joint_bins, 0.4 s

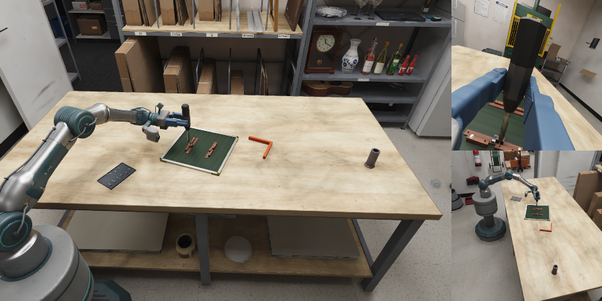R joints 21 61 62 -96 82 -56, 650 -494 169, -19 -98 2, -98 19 0, 33. Torso joints 11. Base. Camera -473 -708 926, 77 2 -63, 3 -100 1

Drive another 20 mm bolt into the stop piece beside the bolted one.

128 127 128 128 128 127 2 128 128 128 128
